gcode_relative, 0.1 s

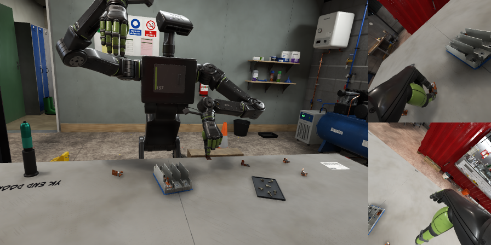R 515 -215 469, 0 0 -100, 100 0 0, 96, tips 15 -12 123, 21 106 124, 4 106 125, -13 107 122, -28 104 102. L 370 144 72, 0 0 -100, -100 -7 0, 0, tips 15 -36 124, 16 -55 126, 6 -45 65, -10 -42 58, -22 -41 53. Base. Camera 1237 -176 441, -94 22 -25, 21 98 6

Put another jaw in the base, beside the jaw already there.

T2 G91 G1 X10.8 Y-12.9 Z6.3 A0.0 B0.0 C0.7 S0.0
